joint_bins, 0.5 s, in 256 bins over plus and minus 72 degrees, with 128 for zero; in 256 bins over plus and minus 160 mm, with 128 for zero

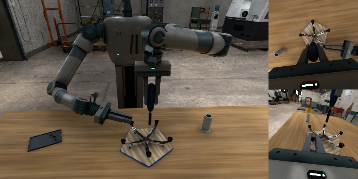R joints 24 36 -45 108 -80 39 -59, 530 3 78, 17 96 -23, 98 -17 0, 15. L joints 89 26 -79 96 -89 101 -110, 615 97 241, 0 -1 -100, 0 -100 1, 31. Torso joints 681. Camera 1173 22 586, -89 1 -46, 2 100 -1

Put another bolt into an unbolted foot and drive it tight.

128 128 128 128 128 128 128 31 129 131 127 101 124 128 98 30 128
